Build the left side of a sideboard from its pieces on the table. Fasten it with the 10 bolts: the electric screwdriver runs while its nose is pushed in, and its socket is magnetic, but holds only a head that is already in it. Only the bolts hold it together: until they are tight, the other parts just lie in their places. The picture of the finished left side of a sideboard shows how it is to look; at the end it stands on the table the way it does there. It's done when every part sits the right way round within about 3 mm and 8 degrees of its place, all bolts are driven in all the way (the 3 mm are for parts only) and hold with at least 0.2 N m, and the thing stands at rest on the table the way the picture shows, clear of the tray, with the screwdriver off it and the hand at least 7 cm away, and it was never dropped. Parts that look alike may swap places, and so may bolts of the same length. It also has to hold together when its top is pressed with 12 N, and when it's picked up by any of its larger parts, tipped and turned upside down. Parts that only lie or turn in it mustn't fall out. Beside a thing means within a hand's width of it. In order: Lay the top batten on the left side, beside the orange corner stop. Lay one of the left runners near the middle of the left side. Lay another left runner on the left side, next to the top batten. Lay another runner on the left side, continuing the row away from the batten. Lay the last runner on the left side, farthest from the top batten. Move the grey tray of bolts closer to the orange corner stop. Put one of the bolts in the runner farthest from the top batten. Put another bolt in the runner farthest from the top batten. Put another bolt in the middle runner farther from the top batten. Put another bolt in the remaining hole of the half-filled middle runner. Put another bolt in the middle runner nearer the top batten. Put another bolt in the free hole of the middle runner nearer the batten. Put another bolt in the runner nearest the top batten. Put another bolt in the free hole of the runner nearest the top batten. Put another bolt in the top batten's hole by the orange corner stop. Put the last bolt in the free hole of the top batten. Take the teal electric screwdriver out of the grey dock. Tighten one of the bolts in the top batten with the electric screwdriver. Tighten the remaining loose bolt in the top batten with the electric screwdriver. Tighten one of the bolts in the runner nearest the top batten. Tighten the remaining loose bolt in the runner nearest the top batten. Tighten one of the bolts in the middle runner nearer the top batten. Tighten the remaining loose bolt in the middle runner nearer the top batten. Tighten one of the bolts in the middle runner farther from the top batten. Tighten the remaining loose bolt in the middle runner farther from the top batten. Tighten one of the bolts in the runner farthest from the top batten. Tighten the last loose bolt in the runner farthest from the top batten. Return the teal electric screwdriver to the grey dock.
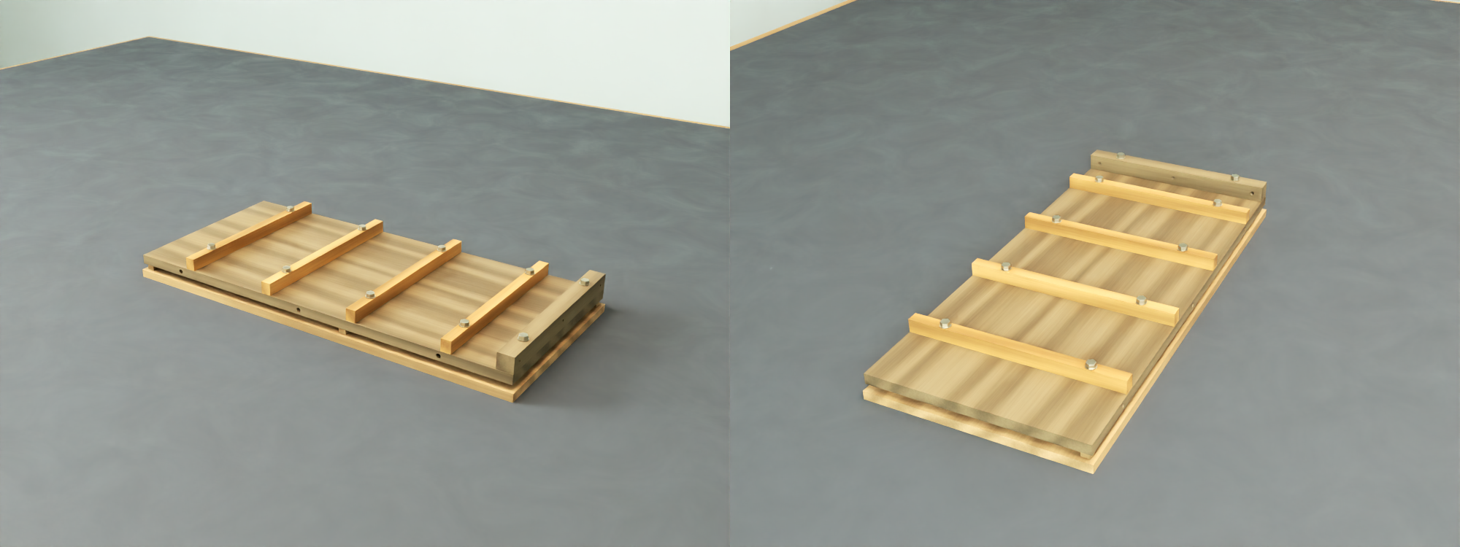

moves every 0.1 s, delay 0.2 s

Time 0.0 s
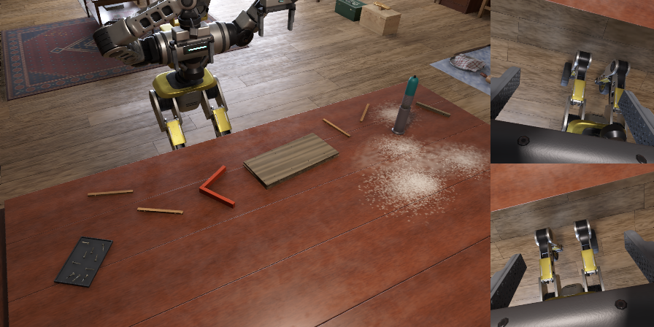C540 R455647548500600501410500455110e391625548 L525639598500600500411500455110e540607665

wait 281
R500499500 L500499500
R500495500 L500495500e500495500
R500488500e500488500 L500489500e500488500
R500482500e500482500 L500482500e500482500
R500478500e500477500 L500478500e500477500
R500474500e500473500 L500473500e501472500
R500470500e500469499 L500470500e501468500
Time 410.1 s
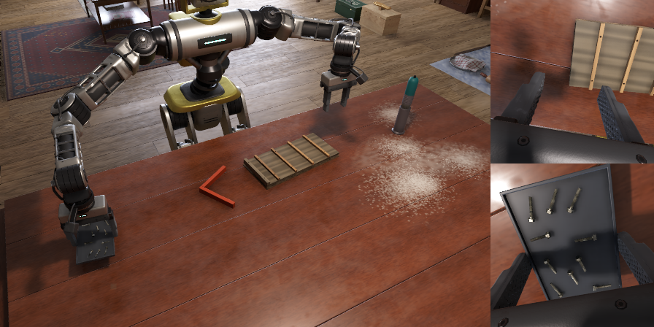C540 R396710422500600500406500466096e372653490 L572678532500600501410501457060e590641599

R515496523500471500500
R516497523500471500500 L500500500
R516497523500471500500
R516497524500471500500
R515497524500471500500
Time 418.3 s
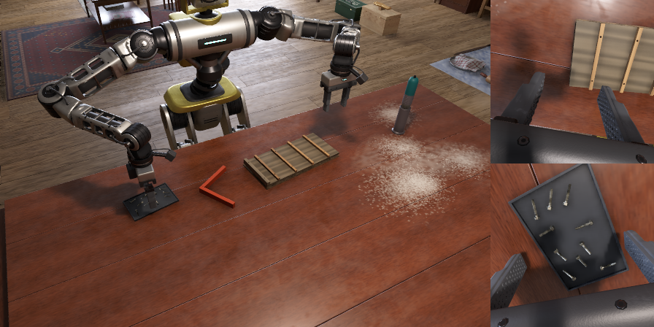C540 R423711466499600501532502405110e360648499 L572678532500600500410500457060e590642599

R499485504500541503500
R498486504500540503500e500494498
R497487504500536503500
R498489503500532503500
R499492502500524502500
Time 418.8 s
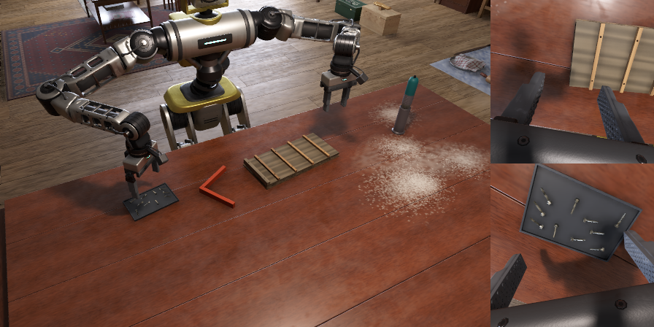C540 R422703468496600504460502408110e360646499 L572678532500600500410500457060e590642599

R500495501500515501500
R500498501500507501500
hold
R500500500
hold
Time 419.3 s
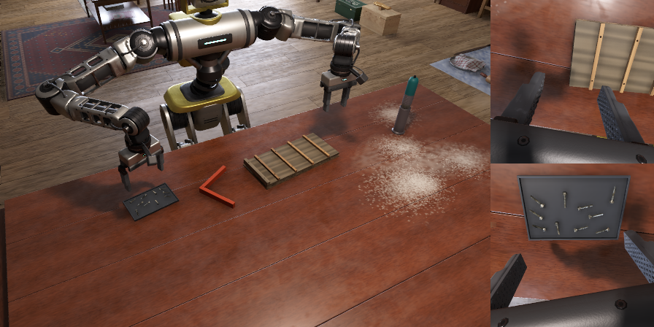C540 R421700469494600506434500425110e360646498 L572678532500600500410500457060e590642599

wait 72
R500500500499504501500
R500501499497508502500
R500502497493515503500
R500504496490522504500
R499505495488528505500
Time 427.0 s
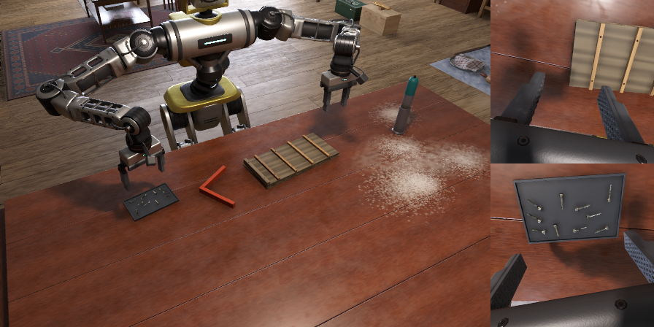C540 R421700468492600503427497431110e360646498 L572678532500600500410500457060e590642599

R499505494485532505460
R501506494483534504460
R501507494482534503460
R500508494482533502460
R500508494480533500460
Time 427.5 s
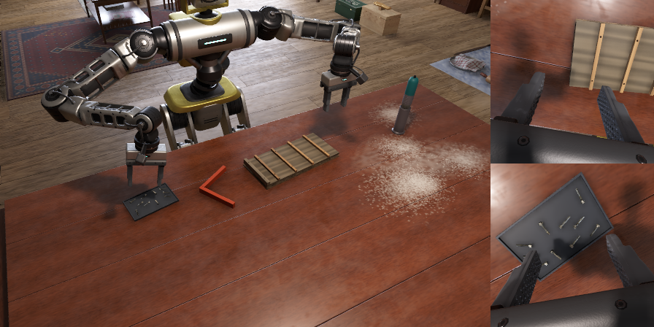C540 R421704465479596483403477491065e364653497 L572678532500600500410500457060e590642599

R500508494479532498480
R501508494479531497500
R500510495480528497500
R500512495482524497500
R500512496486517497500
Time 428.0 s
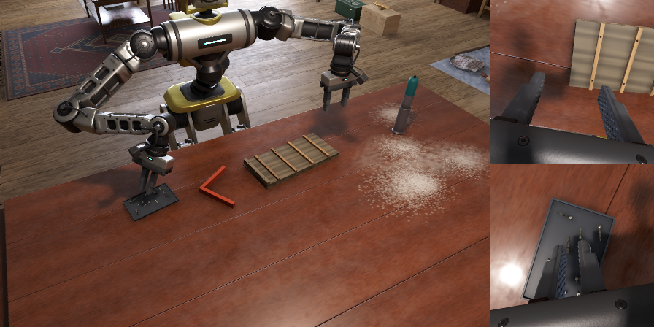C540 R421708462467588466414486548015e369661497 L572678532500600500410500457060e590642599

R500510498491511498500
R500508499495505499500
R499506500
hold
hold
